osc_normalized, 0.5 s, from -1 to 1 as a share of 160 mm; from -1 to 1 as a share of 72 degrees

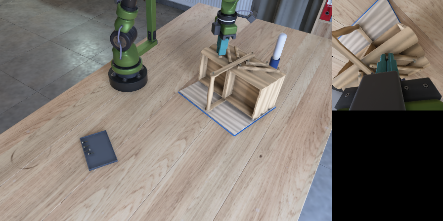R 346 162 954, -1 0 -100, -75 66 1, 6. Camera 708 -728 1533, -41 59 -69, 82 57 1

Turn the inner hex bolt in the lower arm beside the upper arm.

[-0.002, 0.004, 0.002, -0.002, 0.002, -0.182, 0.64]
